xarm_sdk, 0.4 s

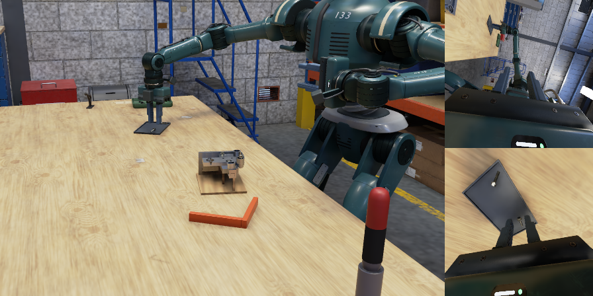R 464 -473 802, 0 0 -100, -45 89 0, 25. L 400 212 1059, 0 -100 0, 0 0 100, 36. Base. Camera 1240 1105 1267, -53 -79 -31, -83 56 1
right.set_servo_cartesian([463.7, -473.0, 802.2, 179.9, 0.1, -153.4])
right.set_gripper_position(191)
left.set_servo_cartesian([399.7, 212.1, 1059.1, 90.2, 0.2, 0.0])
left.set_gripper_position(276)
base.move(0.0, 0.0, 0.0)

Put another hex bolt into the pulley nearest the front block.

right.set_servo_cartesian([463.6, -473.3, 781.3, 179.9, 0.1, -153.4])
left.set_servo_cartesian([400.0, 212.3, 1058.9, 90.2, 0.2, 0.0])
